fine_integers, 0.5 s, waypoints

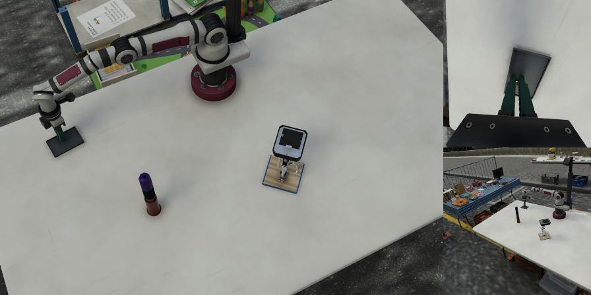R -17 -589 17, 2 -7 -100, 96 27 0, 6. Camera 1059 -482 1519, -45 22 -87, 45 90 -1
-1739,-58864,1699,18616,24618,-645,590

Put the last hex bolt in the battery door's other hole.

7383,-44148,11830,21547,21482,5287,0
